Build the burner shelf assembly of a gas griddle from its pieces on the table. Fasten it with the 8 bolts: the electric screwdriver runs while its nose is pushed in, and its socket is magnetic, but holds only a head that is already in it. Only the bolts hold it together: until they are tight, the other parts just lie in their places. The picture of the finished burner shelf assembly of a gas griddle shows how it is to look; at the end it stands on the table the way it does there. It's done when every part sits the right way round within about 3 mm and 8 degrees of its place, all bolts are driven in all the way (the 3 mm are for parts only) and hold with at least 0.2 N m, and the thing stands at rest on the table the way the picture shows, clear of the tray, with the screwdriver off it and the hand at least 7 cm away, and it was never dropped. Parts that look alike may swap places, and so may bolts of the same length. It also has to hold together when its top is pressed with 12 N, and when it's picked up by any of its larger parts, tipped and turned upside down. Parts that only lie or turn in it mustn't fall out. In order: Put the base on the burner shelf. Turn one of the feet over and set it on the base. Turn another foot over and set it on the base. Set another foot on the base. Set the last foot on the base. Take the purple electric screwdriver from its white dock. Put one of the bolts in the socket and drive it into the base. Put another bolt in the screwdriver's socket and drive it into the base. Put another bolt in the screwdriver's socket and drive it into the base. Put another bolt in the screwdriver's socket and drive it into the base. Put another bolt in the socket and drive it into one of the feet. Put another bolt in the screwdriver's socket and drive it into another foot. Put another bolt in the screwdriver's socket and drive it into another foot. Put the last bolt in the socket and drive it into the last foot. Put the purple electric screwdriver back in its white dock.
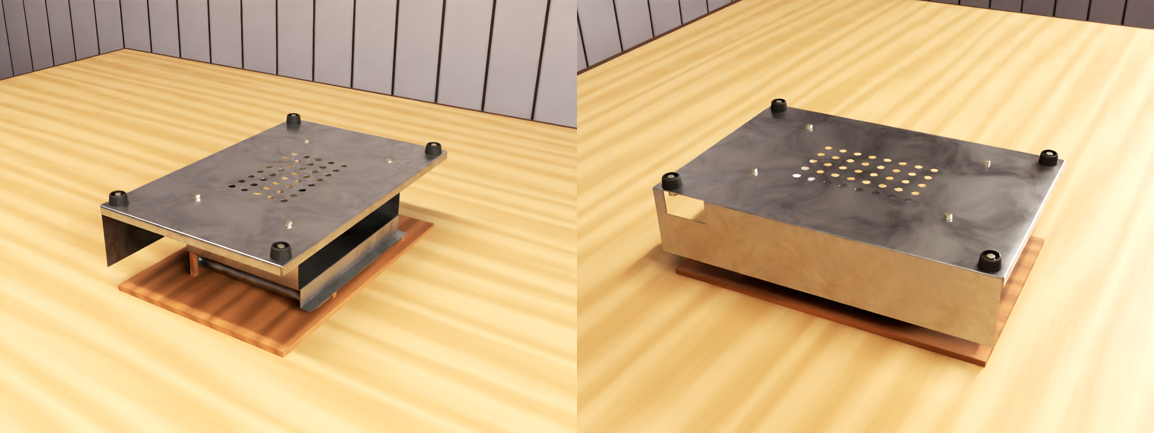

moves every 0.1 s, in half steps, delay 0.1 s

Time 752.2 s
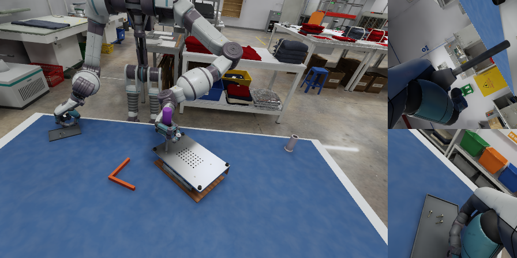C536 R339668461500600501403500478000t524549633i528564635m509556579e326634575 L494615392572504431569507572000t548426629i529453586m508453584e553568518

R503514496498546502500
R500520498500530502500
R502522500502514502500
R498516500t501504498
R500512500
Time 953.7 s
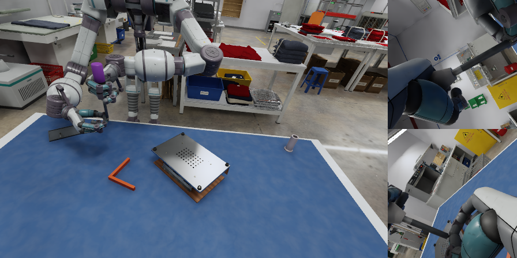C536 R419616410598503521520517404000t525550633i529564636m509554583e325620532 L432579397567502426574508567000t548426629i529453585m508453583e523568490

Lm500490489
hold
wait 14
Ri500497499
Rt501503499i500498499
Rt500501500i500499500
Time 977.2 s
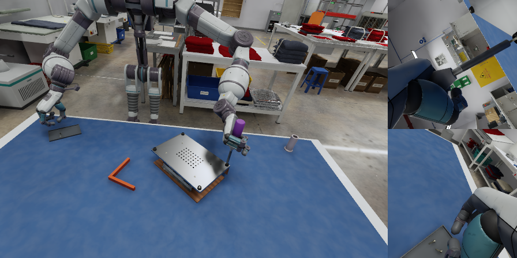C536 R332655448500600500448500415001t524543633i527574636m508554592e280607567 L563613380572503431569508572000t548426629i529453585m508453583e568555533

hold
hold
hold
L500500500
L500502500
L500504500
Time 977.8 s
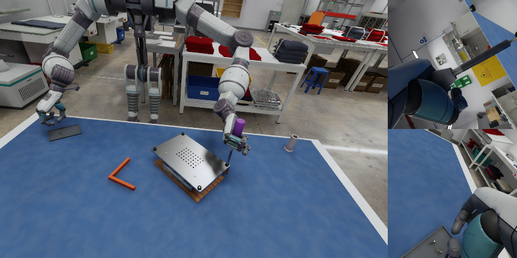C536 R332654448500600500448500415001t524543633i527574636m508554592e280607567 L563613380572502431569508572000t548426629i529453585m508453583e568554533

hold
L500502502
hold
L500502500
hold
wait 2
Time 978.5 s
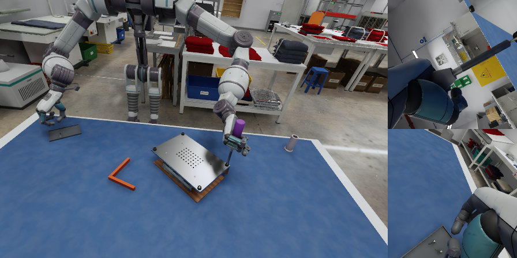C536 R332655448500600500448500415001t524543633i527574636m508554592e280607567 L563613380572502431569508572000t548426629i529453585m508453583e567555533

hold
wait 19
L500498502
L500496502
L500494500
hold
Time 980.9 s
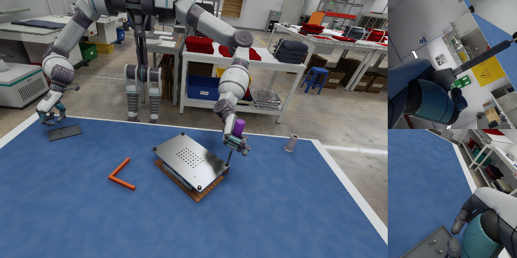C536 R332655448500600500448500415001t524543633i527574636m508554592e280607567 L563613380572503431569508572000t548426629i529453585m508453583e567555533

L500494500
hold
hold
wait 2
L500502500e501492496
hold
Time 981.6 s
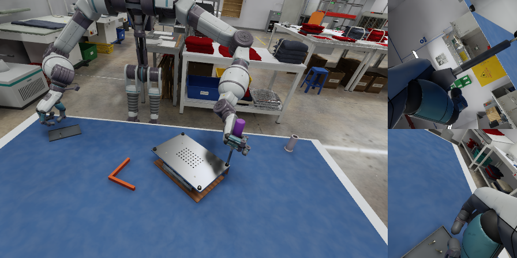C536 R332654448500600500448500415001t524543633i527574636m508554592e280607567 L563613380572502431569508572000t548426629i529453585m508453583e568555533

L500502500
hold
L500502502
hold
hold
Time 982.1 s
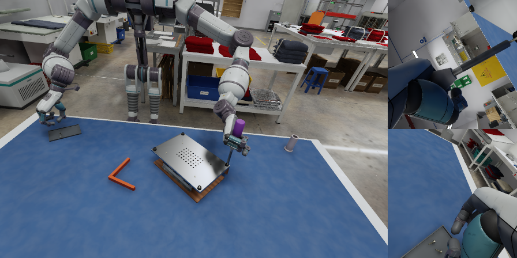C536 R332654448500600500448500415001t524543633i527574636m508554592e280607567 L563613380572502431569509572000t548426629i529453585m508453583e567554532

hold
hold
hold
hold
hold
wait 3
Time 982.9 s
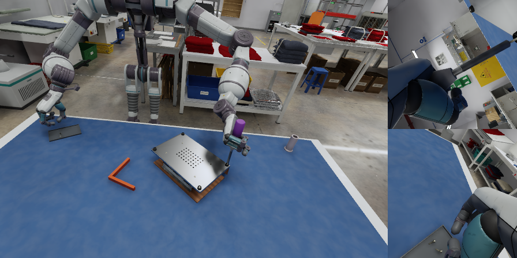C536 R332655448500600500448500415001t524543633i527574636m508554592e280607567 L563613380572503431569509572000t548426629i529453585m508453583e567554533

hold
hold
hold
hold
hold
hold
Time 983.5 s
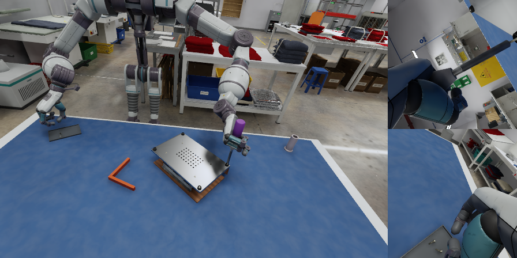C536 R332655448500600500448500415001t524543633i527574636m508554592e280607567 L563613380572503431569509572000t548426629i529453585m508453583e567554533

hold
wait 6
L500496500
L500494500
hold
L500492500
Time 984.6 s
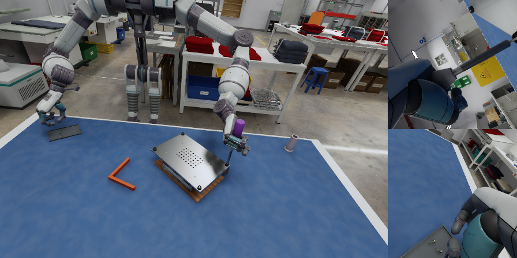C536 R332655448500600500448500415001t524543633i527574636m508554592e280607567 L563613380572503431569508572000t548426629i529453585m508453583e568554533

L500494500
hold
hold
hold
hold
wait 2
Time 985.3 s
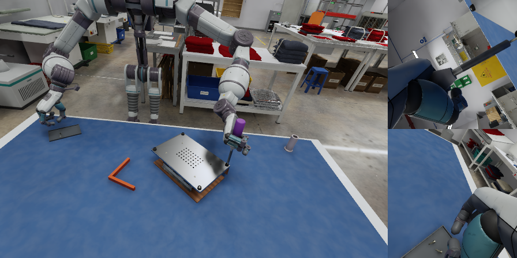C536 R332655448500600500448500415001t524543633i527574636m508554592e280607567 L563612380572502431569508572000t548426629i529453585m508453583e568554533

hold
hold
hold
hold
hold
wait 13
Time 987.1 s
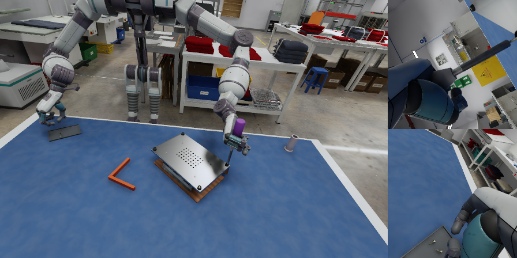C536 R332655448500600500448500415001t524543633i527574636m508554592e280607567 L563613380572502431569508572000t548426629i529453585m508453583e568554533

hold
hold
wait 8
L500500502
hold
L498500502
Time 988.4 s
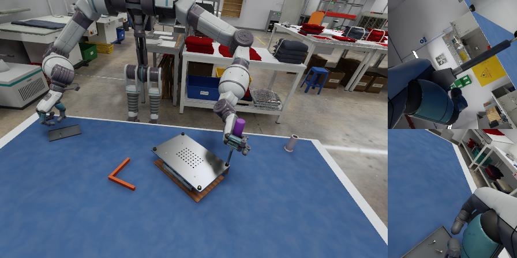C536 R332655448500600500448500415001t524543633i527574636m508554592e280607567 L563613380572502431569508572000t548426629i529453585m508453583e568554533

hold
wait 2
L500500502
hold
L500502500
hold
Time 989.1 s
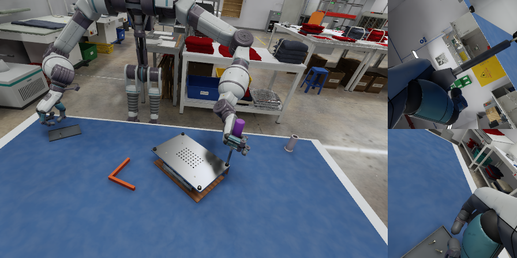C536 R332655448500600500448500415001t524543633i527574636m508554592e280607567 L563613380572502431569508572000t548426629i529453585m508453583e568554533

L500502500
hold
Li501490486
hold
hold
hold
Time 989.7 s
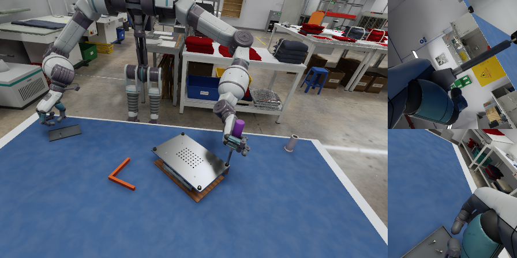C536 R332655448500600500448500415001t524543633i527574636m508554592e280607567 L563614380572502431569508572000t548426629i529453585m508453583e567554533

hold
hold
hold
hold
hold
hold
hold
hold
Li502491486
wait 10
L498502500
hold
L498504500
hold
L500502500
hold
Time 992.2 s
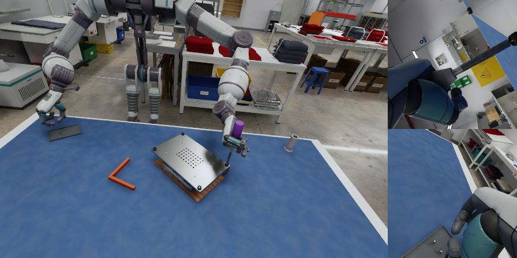C536 R332655448500600500448500415001t524543633i527574636m508554592e280607567 L562615380572502431569508572000t548426629i529453585m508453583e567555532

hold
L500498500
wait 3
L500498502
hold
hold
L498500498
hold
L500500498
L502500498
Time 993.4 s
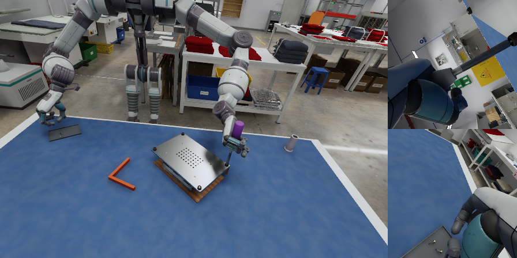C536 R332655448500600500448500415001t524543633i527574636m508554592e280607567 L562615380572502431569508572000t548426629i529453585m508453583e567555532

L504500501
hold
L501500504
hold
L498500502
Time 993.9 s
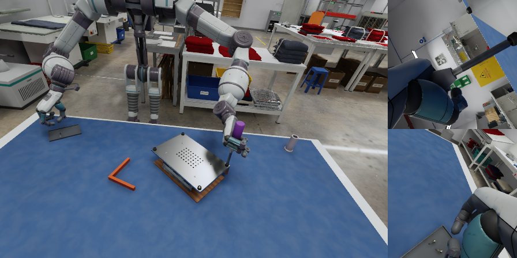C536 R332655448500600500448500415001t524543633i527574636m508554592e280607567 L563615380572503431569509572000t548426629i529453585m508453583e567555532

L496500497
L497500495
hold
L501498496
L502498498
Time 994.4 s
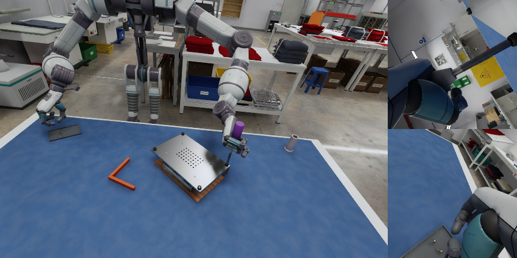C536 R332655448500600500448500415001t524543633i527574636m508554592e280607567 L562615380572503431569508572000t548426629i529453585m508453583e567555532

L502498502
hold
hold
hold
hold
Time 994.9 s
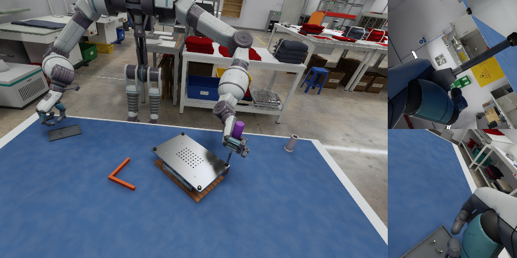C536 R332655448500600500448500415001t524543633i527574636m508554592e280607567 L563615380572503431569508572000t548426629i529453585m508453583e567555532

hold
hold
hold
hold
hold
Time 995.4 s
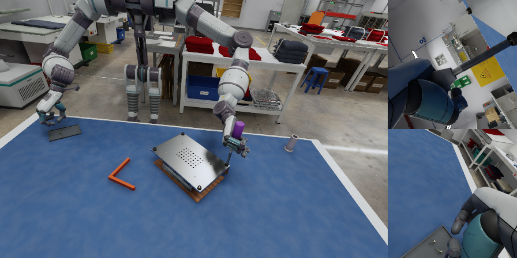C536 R332655448500600500448500415001t524543633i527574636m508554592e280607567 L563615380572503431569508572000t548426629i529453585m508453583e567555532

hold
Li501490486
hold
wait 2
Li502490486
hold
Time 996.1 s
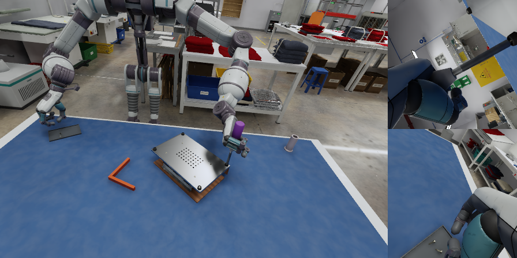C536 R332655448500600500448500415001t524543633i527574636m508554592e280607567 L563615380572503431569509572000t548426629i529453585m508453583e567555532

hold
hold
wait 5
L500500498
L502502498
L502504498m501490489
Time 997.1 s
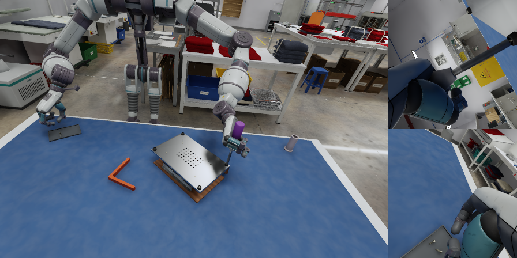C536 R332655448500600500448500415001t524543633i527574636m508554592e280607567 L563615380572503431569509572000t548426629i529453585m508453583e567555532

L502506498
hold
L500506498
Lm500490489
hold
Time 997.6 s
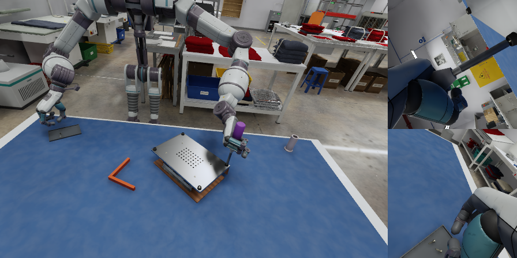C536 R332655449500600500448500415001t524543633i527574636m508554592e280607567 L563616380572504431568509572000t548426629i529453585m508453583e567555532

hold
hold
L500504500
hold
L500506498
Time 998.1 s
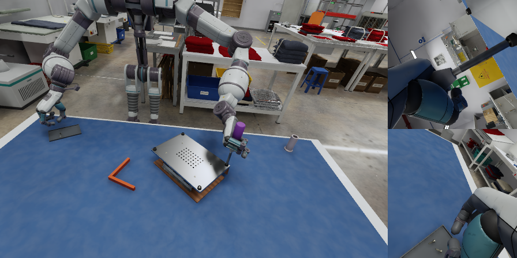C536 R332655449500600500448500415001t524543633i527574636m508554592e280607567 L563616380572505431569509572000t548426629i529453585m508453583e567555532

hold
hold
hold
L500506500
hold
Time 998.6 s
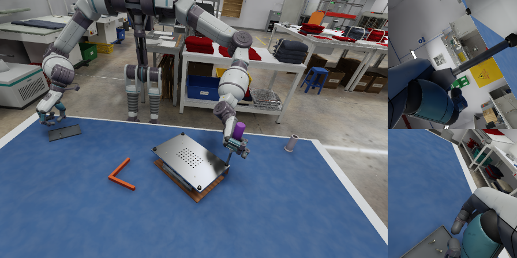C536 R332655449500600500448500415001t524543633i527574636m508554592e280607567 L563617380572505431568509572000t548426629i529453585m508453583e567556532

hold
hold
hold
hold
L500506498
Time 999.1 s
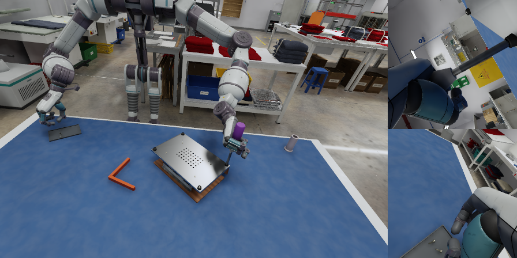C536 R331655449500600500448500415001t524543633i527574636m508554592e280607567 L563617380572505431568509572000t548426629i529453585m508453583e566556532

hold
L500506500
L500506500
hold
hold
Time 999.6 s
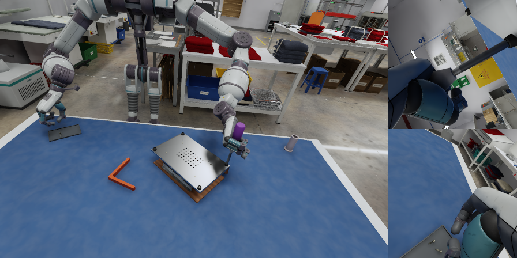C536 R331655449500600500448500415001t524543633i527574636m508554592e280607567 L563617380572505431568509572000t548426629i529453585m508453583e566556532

L500508500
hold
hold
hold
L500508498
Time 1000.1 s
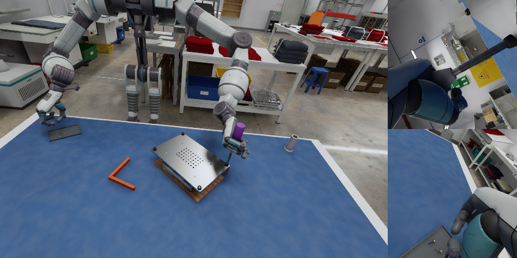C536 R331655449500600500448500415001t524543633i527574636m508554592e280607567 L563617380572505431568509572000t548426629i529453585m508453583e566556532

hold
hold
L500508500
hold
hold
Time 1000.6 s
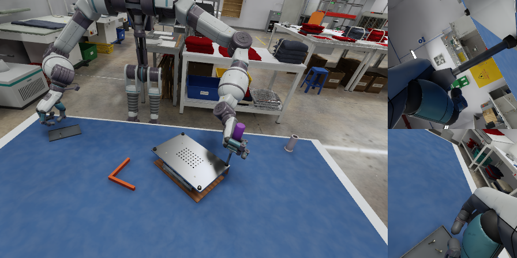C536 R331655449500600500448500415001t524543633i527574636m508554592e280607567 L563617380572505431568509572000t548426629i529453585m508453583e566556532

hold
hold
hold
hold
hold
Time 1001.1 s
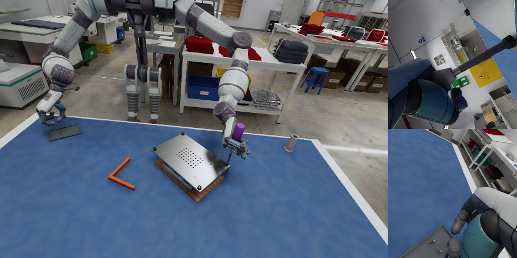C536 R331655449500600500448500415001t524543633i527574636m508554592e280607567 L563618380572505431569509572000t548426629i529453585m508453583e566556532

hold
hold
hold
hold
hold
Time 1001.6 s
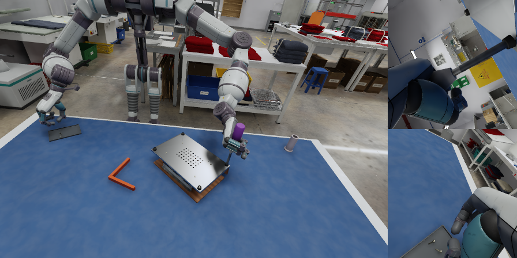C536 R332655448500600500448500415001t524543633i527574636m508554592e280607567 L563618380572505431569509572000t548426629i529453585m508453583e566556532

hold
hold
hold
hold
hold
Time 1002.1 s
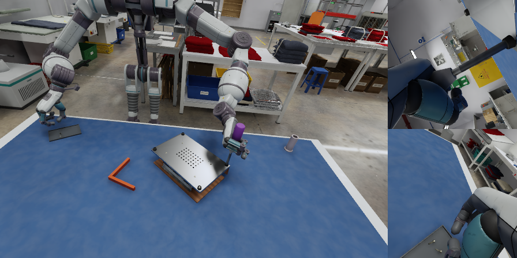C536 R332655448500600500448500415001t524543633i527574636m508554592e280607567 L563618380572505431568509572000t548426629i529453585m508453583e566556532

Li502490487
hold
hold
hold
L500508500
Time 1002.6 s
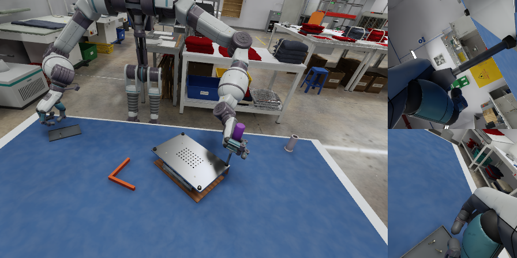C536 R331655448500600500448500415001t524543633i527574636m508554592e280607567 L563618380572505431568509572000t548426629i529453585m508453583e566556532

hold
hold
hold
hold
hold
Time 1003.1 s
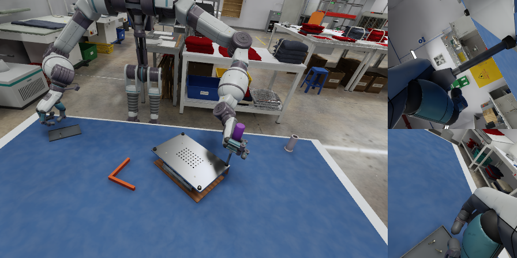C536 R331655449500600500448500415001t524543633i527574636m508554592e280607567 L563618380572505431568509572000t548426629i529453585m508453583e566556532

hold
hold
hold
hold
hold
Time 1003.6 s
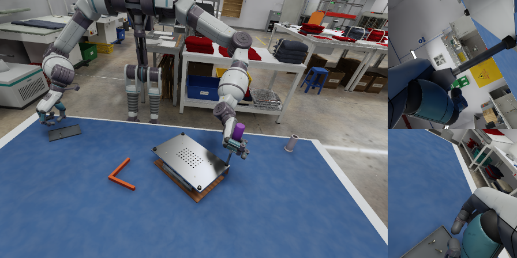C536 R331655449500600500448500415001t524543633i527574636m508554592e280607567 L563618380572505431569509572000t548426629i529453585m508453583e566556532

hold
L500504500
L498502500
L498500502
L498498502
L496498501
L496498501
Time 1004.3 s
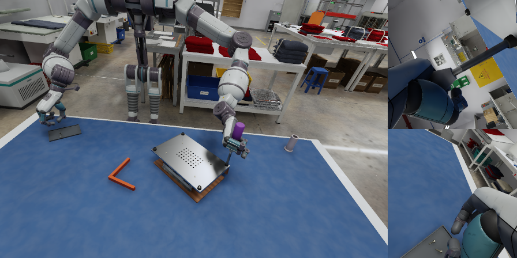C536 R332655448500600500448500415001t524543633i527574636m508554592e280607567 L563617380572504431569508572000t548426629i529453585m508453583e567556532

L498496502m500489490
L500494502
L500492502
L500488500
L500486500
